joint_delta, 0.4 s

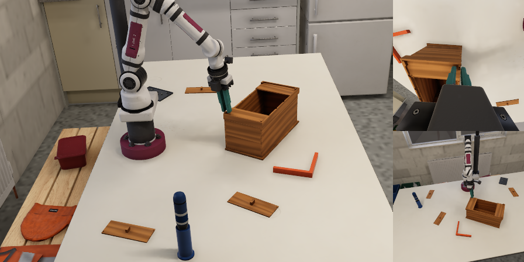R joints 10 9 126 1 46 91, 323 -23 166, 14 12 -98, -84 55 -5, 11. Camera 363 -1603 975, -8 87 -49, 100 5 -8

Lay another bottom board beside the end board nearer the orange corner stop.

R538488452454578465513
